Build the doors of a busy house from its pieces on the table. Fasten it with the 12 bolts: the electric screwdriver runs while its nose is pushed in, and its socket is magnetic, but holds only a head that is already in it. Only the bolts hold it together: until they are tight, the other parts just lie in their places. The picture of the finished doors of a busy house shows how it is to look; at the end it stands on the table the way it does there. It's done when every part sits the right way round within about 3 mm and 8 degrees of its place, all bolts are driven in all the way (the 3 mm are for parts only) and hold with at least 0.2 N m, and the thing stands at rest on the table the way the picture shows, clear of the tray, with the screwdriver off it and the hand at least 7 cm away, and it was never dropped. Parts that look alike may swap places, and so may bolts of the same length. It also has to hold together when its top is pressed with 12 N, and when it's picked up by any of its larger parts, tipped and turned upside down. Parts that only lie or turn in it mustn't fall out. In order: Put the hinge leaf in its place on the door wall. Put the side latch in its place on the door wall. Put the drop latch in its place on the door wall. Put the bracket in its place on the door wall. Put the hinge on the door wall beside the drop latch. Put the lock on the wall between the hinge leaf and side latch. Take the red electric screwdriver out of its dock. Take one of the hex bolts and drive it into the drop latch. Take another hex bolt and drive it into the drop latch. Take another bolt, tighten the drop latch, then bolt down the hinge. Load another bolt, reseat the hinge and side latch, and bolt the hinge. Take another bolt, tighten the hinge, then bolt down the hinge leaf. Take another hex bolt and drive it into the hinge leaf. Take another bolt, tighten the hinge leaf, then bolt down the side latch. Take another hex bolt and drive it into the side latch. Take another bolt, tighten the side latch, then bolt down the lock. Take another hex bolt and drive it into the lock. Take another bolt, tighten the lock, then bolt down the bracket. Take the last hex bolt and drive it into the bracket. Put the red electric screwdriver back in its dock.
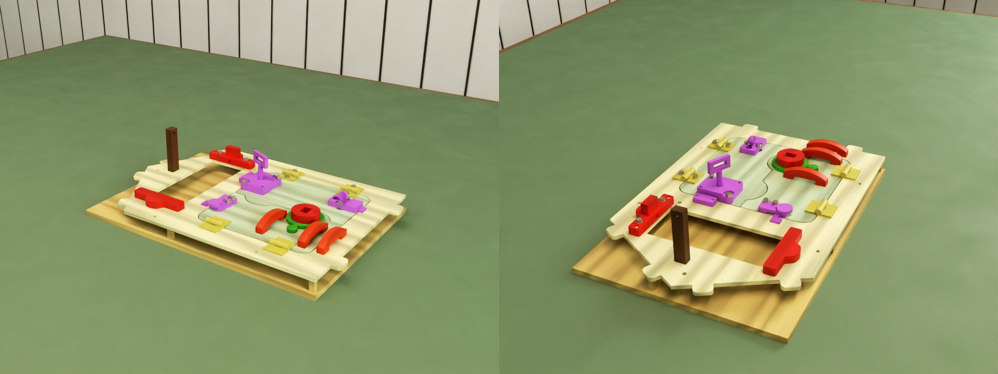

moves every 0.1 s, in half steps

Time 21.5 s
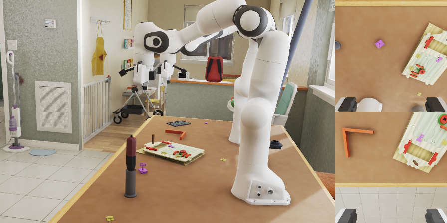C513 R501562704499600501483501401080e616482725 L474559611501600500518500598080e579483557

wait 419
L498500498
L494502490500502500500
L486502478500506500500
L478504468498510500500
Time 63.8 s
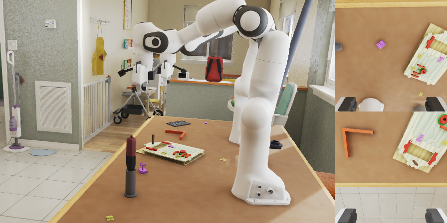C513 R501562704499600501483501401080e616482725 L473559609501600500521500598080e578483557

L472506456498512500500
L468506444498514500500e490502504
L462506432498518500500
L460510422498520500500
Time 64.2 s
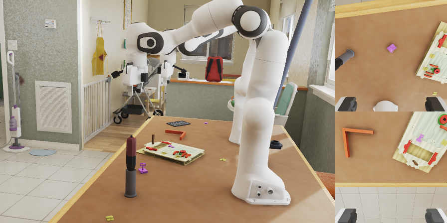C513 R501562704499600501483501401080e616482725 L466560598501600498532502595080e576483557

L460512410498522498500e482502500
L459510400496524498500
L461512392498526498500
L463512382498526498500
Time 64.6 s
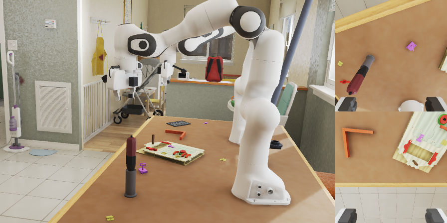C513 R501562704499600501483501401080e616482725 L457563576502600496549502587080e571484556

L469512376498528498500
L475512374500528498500
L481512370502528498500
L489510370502528500500
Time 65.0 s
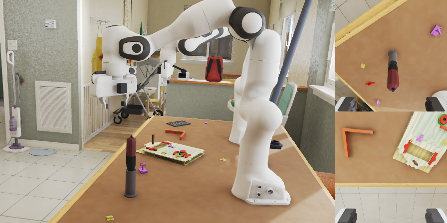C513 R501562704499600501483501401080e616482725 L452566549503600496567501574080e567485552

L497510372500526500500
L503508376500526500500
L507506382502524500500e492504468
L511504390502522500500
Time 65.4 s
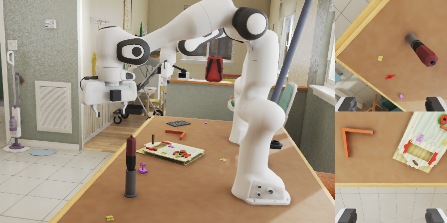C513 R501562704499600501483501401080e616482725 L452567524503600497580500560080e565485547

L515504384502526500500
R500500500 L523504372504526500500
L522502406504518502500e504502468
L514500442500514502500
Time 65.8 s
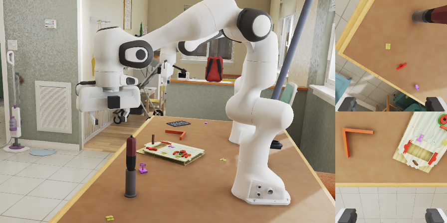C513 R501563705499600501483501401080e616482725 L456568502502600499589499545080e565486541

R500500500 L516500446500510502500
R500500500 L512500462500506500500
L506500478500504500500
L504500490
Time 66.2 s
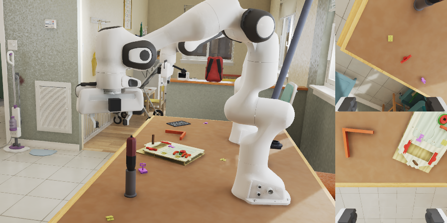C513 R501562704499600501483501401080e616482725 L458568493501600499592499540080e565486538

L502500498
hold
hold
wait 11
R502500502500500500460 L500502500500500500460
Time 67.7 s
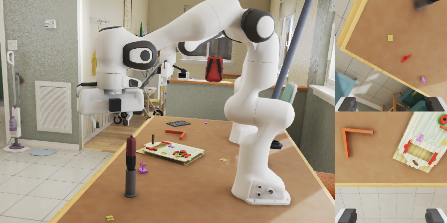C513 R501562704499600501483501401080e616482725 L459568493501600499592499540080e565486538

R504506512500496500460 L500512502500508500460
R508512528500492500460 L500524502500516500460
R514520544500488500473 L500540502500528500460
R522524556500484500500 L500552500500538500473
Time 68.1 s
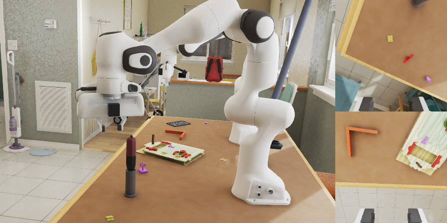C513 R503565710499600501489501401033e618482725 L458573493501600498596499528034e564487537

R530530570500480500500 L500568500500548500500e490510468
R536536582500478500500 L500580500500556500500
R534538586500476500500 L500588500502560500500
R532542584500476500500 L496590500502564500500
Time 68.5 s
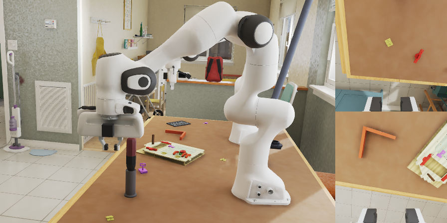C513 R510572727499600500506500400033e624483727 L458590493501600499599499487022e561490528

R532542584500476500500 L498588500500564500500
R536542584500476500500 L502586504500562502500
R538538584502476502500 L502584504500562502500
R538536582502476500500 L500586502500562500500e480538444
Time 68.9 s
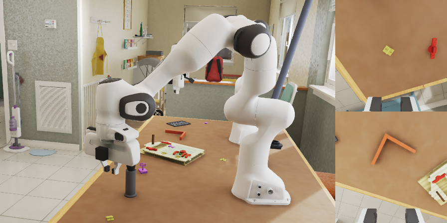C513 R517581745499600500525500403033e626483729 L458608493500600499581499442022e556496518

R538538586500476500500 L496582502500560500500
R538540588500476500500 L494572500502556500500
R540542586502476500500 L494556500500550500500
R538542582502478500500 L498546500500540500500
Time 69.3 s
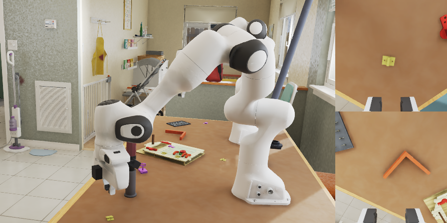C513 R524589761499600499541500409033e626483732 L457623494501600499553499415022e552505507

R540544584500478500500 L500542504500522502500
R540546588500476500500 L504544500500506502500
R542546584502476500500 L502540500
R544544580502476500500 L500532500500500500500
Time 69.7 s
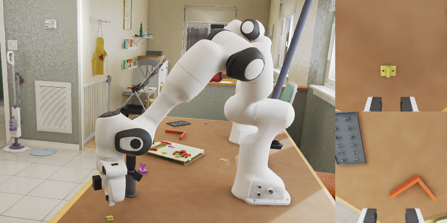C513 R534600782499600499559500419033e621483736 L457633494500600499540499408022e549510504

R548542578502476500500 L498520500
R550544578500476500500 L500512500
R554546574500476500500 L500506500
R558548572502476500500
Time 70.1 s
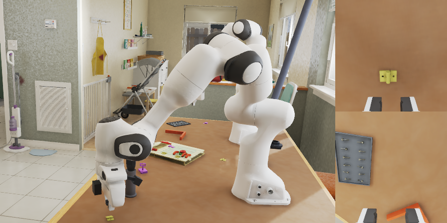C513 R545609798499600498574500433033e614483741 L457637494500600499540499408022e547512503

R562548568502478500500 L500500500
R564546566502478500500
R566544566502476500500
R566544566500476500500
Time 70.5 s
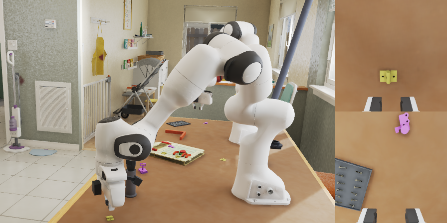C513 R559619812499600499585500448033e604485746 L457637494500600499540499408022e547512503

R560544560500478500500
R552540554502480500500
R544536548502480500500
R534532542502482500500
